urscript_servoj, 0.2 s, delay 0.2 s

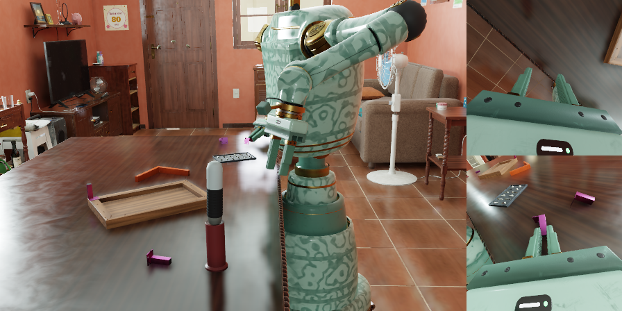R joints -49 1 50 97 144 -93 93, 99 -398 20, 81 45 -38, 49 -87 0, 12. L joints 55 108 -72 120 97 -59 45, 334 521 162, 25 5 -97, 18 -98 0, 50. Torso joints 319. Base. Camera 723 1548 483, -26 -93 -26, -96 27 -3
servoj([-0.8509, 0.0179, 0.8685, 1.6927, 2.5164, -1.6188, 1.6188]) # right
rq_move(228) # right
servoj([0.9636, 1.8782, -1.2629, 2.0919, 1.6882, -1.0309, 0.7803]) # left
rq_move(140) # left
set_torso([0.319])
set_base([0.000, 0.000, 0.0000])

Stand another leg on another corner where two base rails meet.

servoj([-0.8975, -0.0207, 0.8999, 1.8490, 2.4761, -1.5859, 1.6470]) # right
rq_move(255) # right
servoj([0.9618, 1.8736, -1.2659, 2.0885, 1.6838, -1.0285, 0.7811]) # left
set_torso([0.321])
